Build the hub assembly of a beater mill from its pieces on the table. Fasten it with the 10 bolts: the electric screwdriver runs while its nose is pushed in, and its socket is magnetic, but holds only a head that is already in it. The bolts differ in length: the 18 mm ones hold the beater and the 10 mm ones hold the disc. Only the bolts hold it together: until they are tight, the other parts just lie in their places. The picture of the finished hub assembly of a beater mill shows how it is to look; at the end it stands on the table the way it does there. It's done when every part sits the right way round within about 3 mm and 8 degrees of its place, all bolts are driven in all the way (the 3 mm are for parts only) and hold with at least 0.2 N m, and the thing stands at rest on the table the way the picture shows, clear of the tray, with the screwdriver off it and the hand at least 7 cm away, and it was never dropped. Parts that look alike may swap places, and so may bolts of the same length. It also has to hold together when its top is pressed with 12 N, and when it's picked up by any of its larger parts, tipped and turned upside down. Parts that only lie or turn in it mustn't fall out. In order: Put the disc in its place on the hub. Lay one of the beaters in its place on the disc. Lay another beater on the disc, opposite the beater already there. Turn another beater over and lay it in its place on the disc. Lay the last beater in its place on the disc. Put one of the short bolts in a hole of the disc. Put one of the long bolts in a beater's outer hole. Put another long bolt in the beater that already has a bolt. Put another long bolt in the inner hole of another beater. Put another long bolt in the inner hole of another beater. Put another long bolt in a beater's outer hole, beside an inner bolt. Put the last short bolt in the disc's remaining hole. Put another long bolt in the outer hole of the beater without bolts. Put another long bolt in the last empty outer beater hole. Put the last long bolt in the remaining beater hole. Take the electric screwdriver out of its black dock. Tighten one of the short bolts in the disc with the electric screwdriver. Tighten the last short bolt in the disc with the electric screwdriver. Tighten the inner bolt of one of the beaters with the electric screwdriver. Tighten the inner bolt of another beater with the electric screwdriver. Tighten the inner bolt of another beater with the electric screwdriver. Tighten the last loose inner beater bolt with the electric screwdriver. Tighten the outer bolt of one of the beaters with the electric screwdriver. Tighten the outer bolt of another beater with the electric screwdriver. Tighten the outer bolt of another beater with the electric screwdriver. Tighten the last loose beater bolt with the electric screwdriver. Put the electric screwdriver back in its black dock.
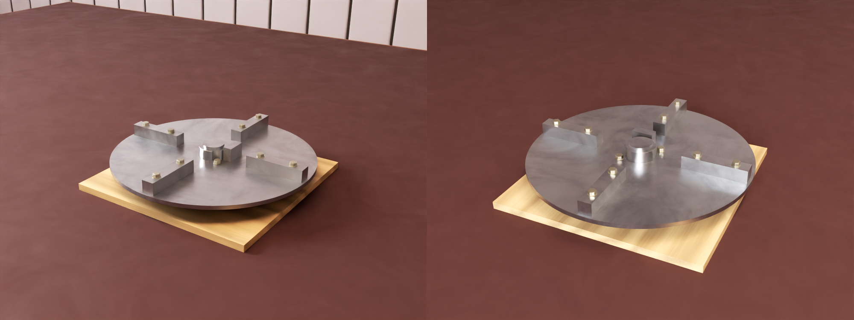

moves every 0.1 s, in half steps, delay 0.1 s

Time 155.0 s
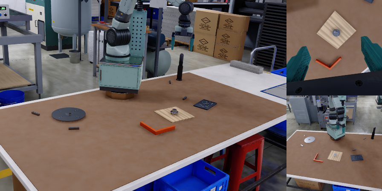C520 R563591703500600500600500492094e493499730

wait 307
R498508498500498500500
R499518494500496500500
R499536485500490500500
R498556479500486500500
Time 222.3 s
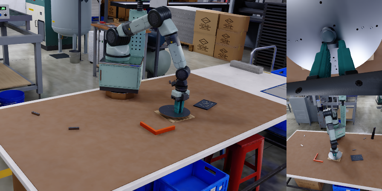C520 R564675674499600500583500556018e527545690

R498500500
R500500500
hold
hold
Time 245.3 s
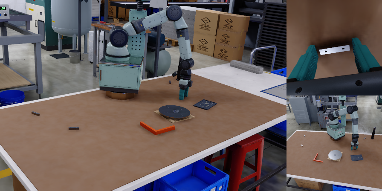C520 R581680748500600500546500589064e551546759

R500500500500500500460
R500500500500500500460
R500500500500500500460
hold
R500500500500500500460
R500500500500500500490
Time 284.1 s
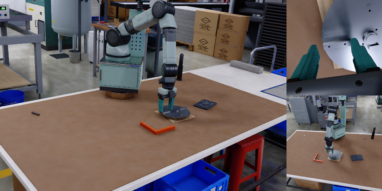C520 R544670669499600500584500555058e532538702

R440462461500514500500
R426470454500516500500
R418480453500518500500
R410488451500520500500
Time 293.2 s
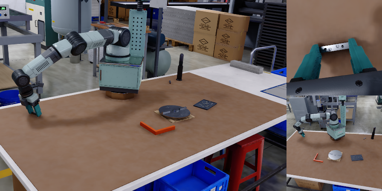C520 R368680650517594530586501450051e417586673

R500496500482502509500
R500494500475502513500
R502492502472500517500
R502492502470500518500
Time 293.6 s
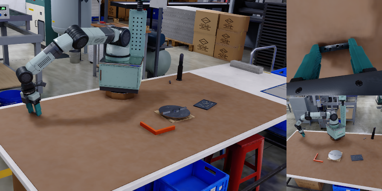C520 R368679650511598518586500449051e420575672

R502494502470500518500
R500496502468500518500
R502498502468500518500
R499498504470500518500
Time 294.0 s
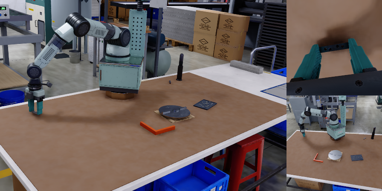C520 R369678650497600495586500449051e420559676

R501500504472500519500
R501500504472500517500
R501500504474500515500
R499500504477500514500
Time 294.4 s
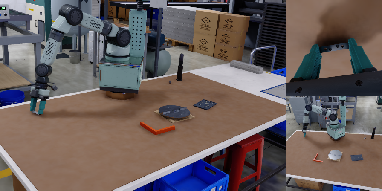C520 R369679651484595474586500449051e406550693

R500500502474500515500
R500500500472500517500
R498500498473500515500
R498500498480500510500
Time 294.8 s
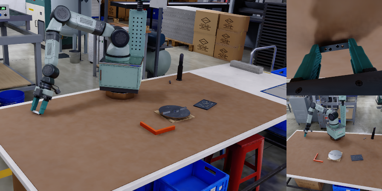C520 R369679652474587457586501449051e386559721

R500500498487500505500
hold
hold
hold
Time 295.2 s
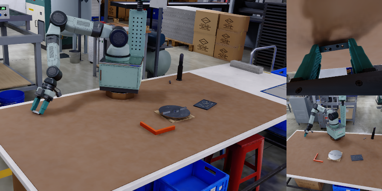C520 R369678652470580448586500449051e381567732

hold
hold
R500500500500500500514
R500500500500500500512
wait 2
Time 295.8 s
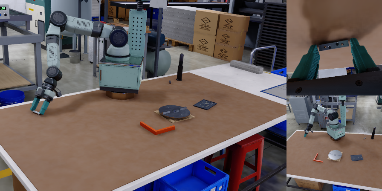C520 R369679652470580448586500449065e381567732

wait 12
R500502500502500498500
R500502500507500495500
R502500500516500491500
R502500502525498487500
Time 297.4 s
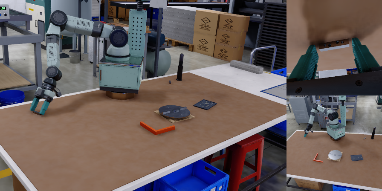C520 R369679652471582450586499449063e382566730

R502500500527498485500
R502502500526500485500
R500498498524500484500
R499494496523500486500
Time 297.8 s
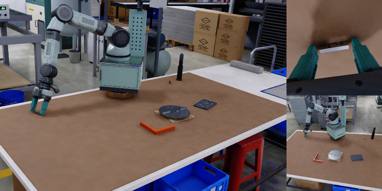C520 R370680653481592466586500450063e394553707

R499492496523500486500
R500496498527500485500
R500498502532500484500
R500500502532500482500
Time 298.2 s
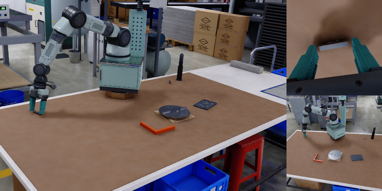C520 R369678652491598483586499450063e417554681

R500500502532500482500
R500502502532498482500
R500502502532498482500
R502504502530500482500
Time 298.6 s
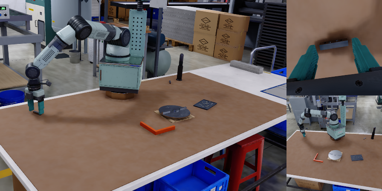C520 R369678652504600507587500450063e423566672

R502506502528500483500
R500508502523500488500
R502508502514500493500
R502506502507500495500
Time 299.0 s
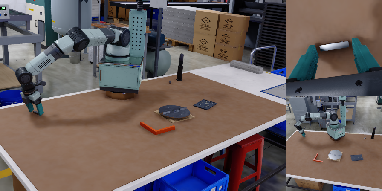C520 R369679652515595527587500450063e420581671

hold
hold
hold
hold
hold
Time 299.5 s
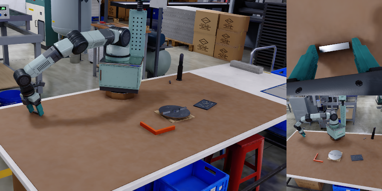C520 R370680652517594530587500450063e419584672

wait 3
R500500500500500500460
R500500500500500500460
R500500500500500500460
hold
R500500500500500500460
R500500500500500500490
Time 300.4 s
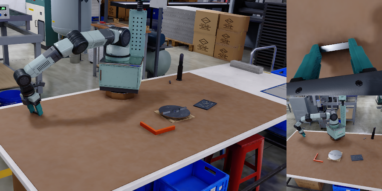C520 R370680652517594530587500450051e419584672

R500500500500500500490
R500500500500500500490
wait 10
R498500500498500502500
R498498500493500505500
R500496500484498509500
R500494500477500514500
R500492500472500517500e523430497
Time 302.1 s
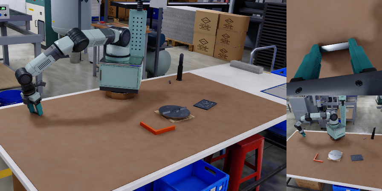C520 R369679652514596524587500451051e421579671

R502492500470500516500
R502494502470500518500
R501496504468500518500
R501498504468500518500
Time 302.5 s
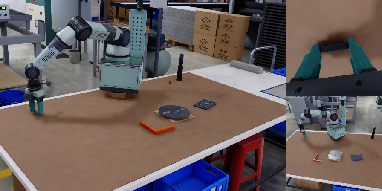C520 R370678652502600503587500451051e424564672

R500498502470500518500
R500498502472500517500
R501500504475500513500
R501502504479500512500
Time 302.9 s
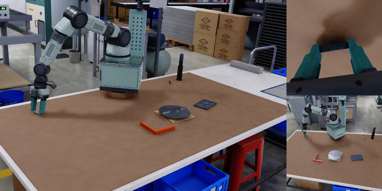C520 R370678653489597480587500451051e414551684

R503506507482500511500
R501500504482500511500
R500498502480500510500
R500500498477500512500
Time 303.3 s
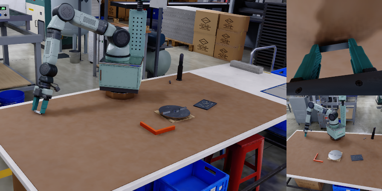C520 R371679654480592467587501450051e392553711

R498502500473500515500
R498502498475500513500e457580601
R500500500482500509500
R502500500491500504500
